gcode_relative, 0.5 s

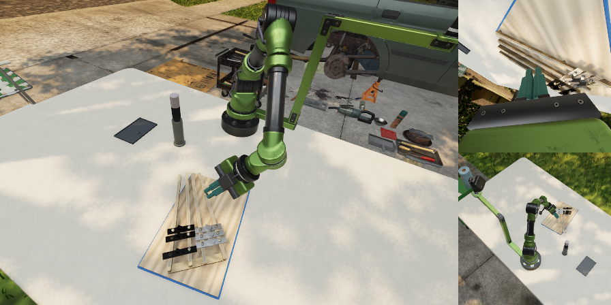R 427 107 79, 24 -56 -79, 33 81 -48, 6. Camera 721 275 562, -66 -29 -69, -47 88 8

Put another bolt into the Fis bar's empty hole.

G91 G1 X30.8 Y0.4 Z-0.1 A17.3 B-9.0 C-31.6 S0.0
